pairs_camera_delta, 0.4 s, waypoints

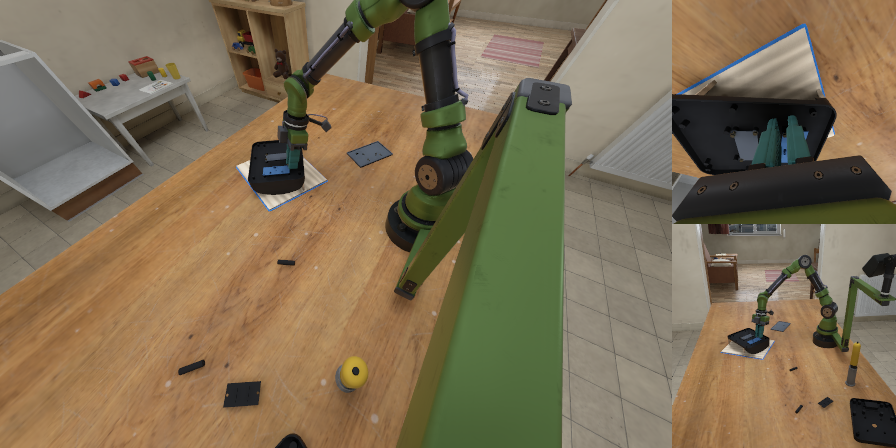R -139 -195 712, -22 65 73, 39 74 -54, 14. Camera 537, 0 -59 -81

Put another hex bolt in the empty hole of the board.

position x=+1 y=-11 z=-14 grip=+9
